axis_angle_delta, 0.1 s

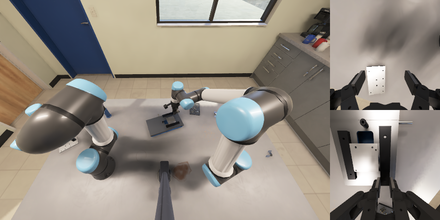R 473 -90 852, 0 1 -100, 94 33 0, 20. L 258 662 865, -8 -11 -99, -81 -56 13, 84. Camera -86 -1 1616, 60 -1 -80, -1 -100 0

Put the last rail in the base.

right position: 0.0 0.0 0.1; rotation: 0.86 0.51 -0.09 0.1; gripper: 0.0
left position: -0.5 3.5 -1.2; rotation: 0.82 -0.55 -0.16 6.1
